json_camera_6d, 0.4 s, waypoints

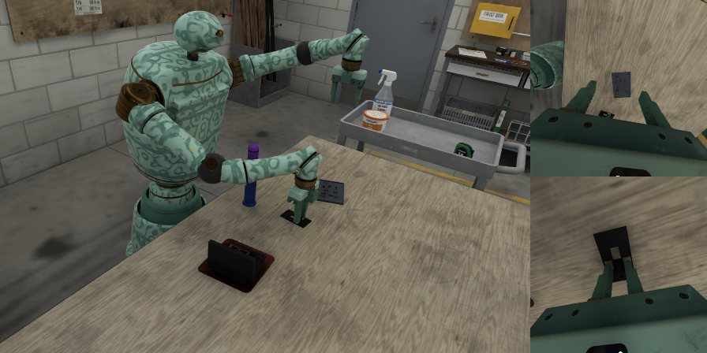R 114 130 1316, -8 86 50, 61 -36 71, 22. L 288 -273 1458, -8 86 50, 89 30 -36, 76. Base. Camera 784, 9 -86 -50
{"right": {"position": [0.114, 0.130, 1.316], "rotation": [-0.790, -0.364, 0.493, 0.607, -0.359, 0.709], "gripper": 0.022}, "left": {"position": [0.288, -0.273, 1.458], "rotation": [0.456, -0.416, 0.787, 0.886, 0.295, -0.357], "gripper": 0.076}, "base": [0.000, 0.000, 0.000]}

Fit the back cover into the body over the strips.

{"right": {"position": [0.113, 0.132, 1.317], "rotation": [-0.790, -0.364, 0.493, 0.607, -0.359, 0.709], "gripper": 0.022}, "left": {"position": [0.288, -0.273, 1.458], "rotation": [0.455, -0.417, 0.787, 0.886, 0.296, -0.356], "gripper": 0.076}, "base": [0.000, 0.000, 0.000]}
